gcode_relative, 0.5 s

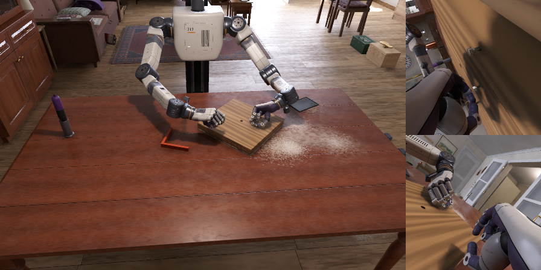R 691 62 79, 14 61 -78, 18 76 62, 4, tips 18 33 106, 18 61 108, 7 44 74, -10 40 66, -21 39 60. L 672 238 50, 76 -45 -46, 57 81 15, 0, tips 18 -40 106, 19 -54 107, 6 -44 70, -10 -41 62, -21 -39 56. Base. Camera 1732 -94 856, -78 6 -62, 7 100 0

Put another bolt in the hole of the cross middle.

T1 G91 G1 X0.0 Y0.0 Z0.0 A0.0 B0.0 C0.0 S4.3
T2 G91 G1 X-2.4 Y-0.9 Z-0.3
T2 M100 (index) 0.0 -0.1 0.9
